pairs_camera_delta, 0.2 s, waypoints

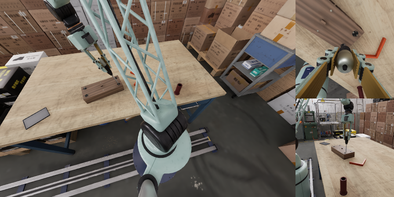R -302 -226 712, 34 61 72, 49 -76 42, 35. Base. Camera 668, 0 -57 -82

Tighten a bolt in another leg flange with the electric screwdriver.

position x=+3 y=+1 z=-1 rotation rx=+0.0 ry=-0.4 rz=+0.3 grip=-12 | base forward=+0 left=+0 turn_left=+0.0
